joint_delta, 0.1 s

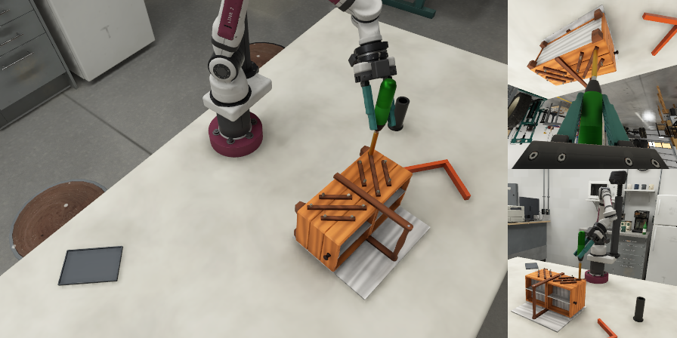R joints -26 10 112 -67 58 80, 431 47 281, 54 -41 -74, 61 79 0, 33. Camera 645 -603 921, -44 45 -78, 77 64 -6

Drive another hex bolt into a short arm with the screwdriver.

R500502501500499502469
